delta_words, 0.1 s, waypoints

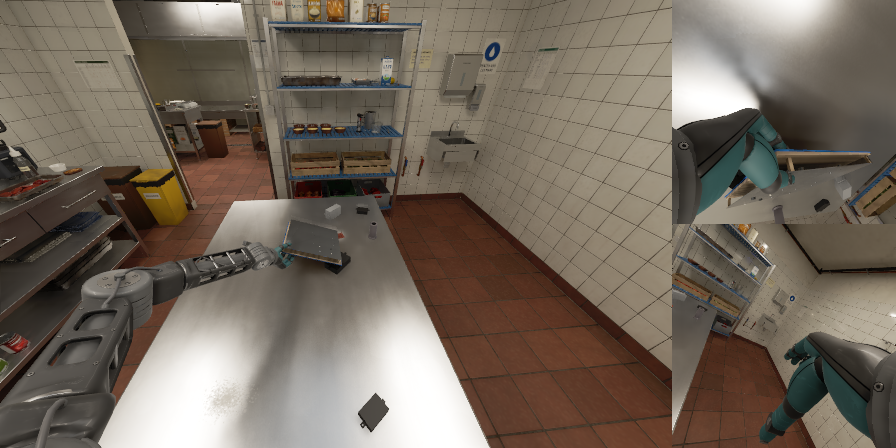R 449 418 32, 18 88 44, 35 -48 81, 96, tips 15 -12 123, 21 106 124, 4 106 126, -13 106 122. L -203 646 724, 43 10 90, 8 -99 7, 14, tips 11 -24 124, 21 -50 126, 3 -55 129, -12 -58 121. Base. Head 43 35. Camera 1525, 0 58 82, 100 0 0

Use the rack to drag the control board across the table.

R away 1 tipaway 0 close 1t500500500i499501500m500499500r500500500 L left 29 up 3 near 36 tipaway 2 tipright 1 close 13t509456481i496529483m502522487r500505497 B500500500 E500500
